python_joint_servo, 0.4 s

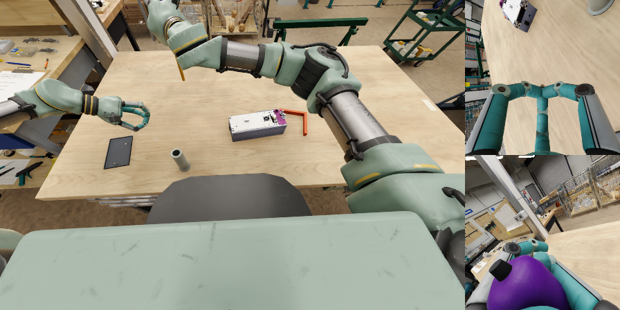R joints 86 3 -81 92 21 -68 -110, 656 187 394, 86 51 -1, 23 -40 -89, 10, tips 0 2 136, -14 -8 57, 18 -12 85. L joints 87 69 -103 94 -58 52 150, 520 297 124, 27 -71 -65, -89 7 -44, 0, tips 0 8 132, 7 -4 132, -6 -4 131. Torso joints 314. Base. Camera 92 0 571, 49 -3 -87, -5 -100 0
right.servo_j([1.498, 0.058, -1.407, 1.600, 0.361, -1.184, -1.915])
right.gripper.move(0.010)
right.move_thumb(0.000, 0.002, 0.136)
right.move_index(-0.014, -0.008, 0.057)
right.move_middle(0.018, -0.012, 0.085)
left.servo_j([1.513, 1.204, -1.805, 1.633, -1.015, 0.913, 2.613])
left.gripper.move(0.000)
left.move_thumb(0.000, 0.008, 0.132)
left.move_index(0.007, -0.004, 0.132)
left.move_middle(-0.006, -0.004, 0.131)
torso.move(0.314)
base.move(0.000, 0.000, 0.000)

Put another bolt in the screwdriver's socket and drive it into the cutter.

right.servo_j([1.496, 0.058, -1.410, 1.600, 0.367, -1.185, -1.917])
right.gripper.move(0.000)
right.move_thumb(0.000, 0.005, 0.135)
right.move_index(0.012, 0.012, 0.020)
right.move_middle(-0.023, 0.002, 0.021)
left.servo_j([1.304, 1.183, -1.663, 1.700, -0.492, 0.696, 2.807])
left.move_thumb(0.000, 0.006, 0.130)
left.move_index(0.003, -0.002, 0.129)
left.move_middle(-0.003, -0.002, 0.130)
torso.move(0.318)
